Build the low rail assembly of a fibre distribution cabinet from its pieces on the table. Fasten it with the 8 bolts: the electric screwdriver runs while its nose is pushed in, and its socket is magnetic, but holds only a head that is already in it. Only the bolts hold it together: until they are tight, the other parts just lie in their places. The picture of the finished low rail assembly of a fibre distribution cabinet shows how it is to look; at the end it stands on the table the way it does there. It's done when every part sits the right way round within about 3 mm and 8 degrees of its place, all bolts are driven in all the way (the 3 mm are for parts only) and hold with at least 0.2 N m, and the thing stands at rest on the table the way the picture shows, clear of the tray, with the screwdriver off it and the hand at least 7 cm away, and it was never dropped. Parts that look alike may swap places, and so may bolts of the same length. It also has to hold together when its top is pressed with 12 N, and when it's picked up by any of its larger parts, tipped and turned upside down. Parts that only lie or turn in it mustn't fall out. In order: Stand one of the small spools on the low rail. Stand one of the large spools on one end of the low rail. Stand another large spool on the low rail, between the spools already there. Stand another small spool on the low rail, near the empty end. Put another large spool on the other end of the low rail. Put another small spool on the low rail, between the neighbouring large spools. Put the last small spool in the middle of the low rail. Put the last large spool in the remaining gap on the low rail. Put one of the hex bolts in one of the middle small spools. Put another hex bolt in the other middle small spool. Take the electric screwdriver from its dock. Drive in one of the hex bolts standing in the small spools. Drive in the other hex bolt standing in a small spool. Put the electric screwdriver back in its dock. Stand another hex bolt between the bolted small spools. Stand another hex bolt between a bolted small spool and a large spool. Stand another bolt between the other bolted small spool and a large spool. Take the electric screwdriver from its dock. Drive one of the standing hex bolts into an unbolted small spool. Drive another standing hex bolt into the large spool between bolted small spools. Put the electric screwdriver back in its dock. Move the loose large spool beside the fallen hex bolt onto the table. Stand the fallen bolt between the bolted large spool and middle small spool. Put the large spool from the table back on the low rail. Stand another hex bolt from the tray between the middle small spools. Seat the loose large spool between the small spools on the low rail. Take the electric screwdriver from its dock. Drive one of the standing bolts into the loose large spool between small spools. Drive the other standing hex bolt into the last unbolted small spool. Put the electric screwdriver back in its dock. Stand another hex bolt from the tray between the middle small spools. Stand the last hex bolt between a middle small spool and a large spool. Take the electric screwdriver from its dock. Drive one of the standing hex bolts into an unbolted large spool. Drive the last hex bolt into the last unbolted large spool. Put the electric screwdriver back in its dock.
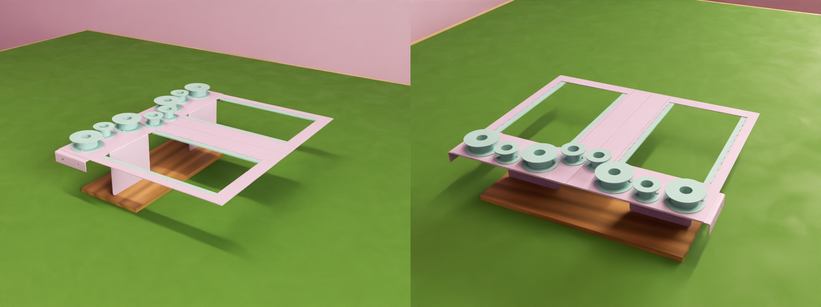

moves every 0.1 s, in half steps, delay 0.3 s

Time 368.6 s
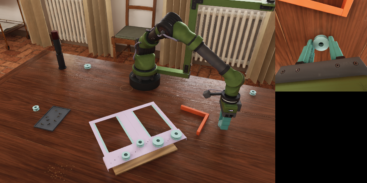C536 R589674432501600500514500599040e529578464

R443432470500502500500
R435444467
R428458467
R421472467
R414484462
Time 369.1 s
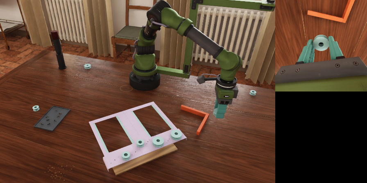C536 R577653425501600500516500599040e519568470

R412490458500502500500
R408496458
R408500458
R409502459500502500500
R409502459
